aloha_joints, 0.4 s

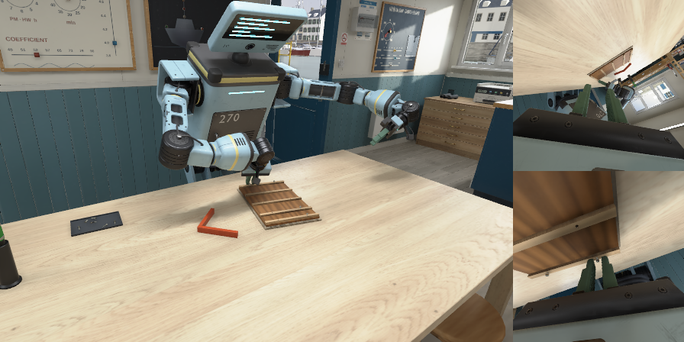R joints 91 27 -94 113 -82 78 103, 261 -40 805, -56 15 -82, -33 -94 5, 13. L joints 104 69 -86 61 -38 102 25, 466 456 960, -17 -81 -56, 58 -54 60, 28. Torso joints 416. Base. Camera 1239 -709 1321, -76 54 -37, 57 82 3
[1.809, 1.207, -1.496, 1.068, -0.663, 1.774, 0.430, 0.25, 1.580, 0.467, -1.641, 1.974, -1.427, 1.366, 1.805, 0.12, 0.416, 0.000, 0.000, 0.000]

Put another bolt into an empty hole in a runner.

[1.809, 1.207, -1.496, 1.069, -0.664, 1.773, 0.430, 0.25, 1.658, 0.623, -1.604, 2.069, -1.454, 1.411, 1.736, 0.27, 0.416, 0.000, 0.000, 0.000]
